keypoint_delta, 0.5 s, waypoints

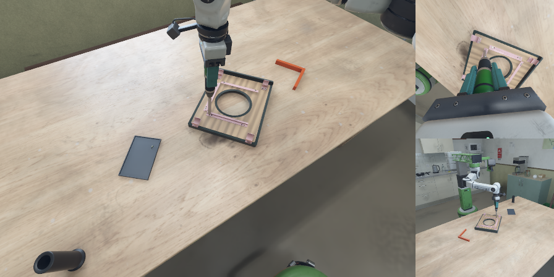R 8 366 421, -2 100 0, -18 0 98, 31. Base. Head -31 59. Camera 559, 0 86 51, 100 0 0

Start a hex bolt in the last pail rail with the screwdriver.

R500505500494501531505501471 B500500500
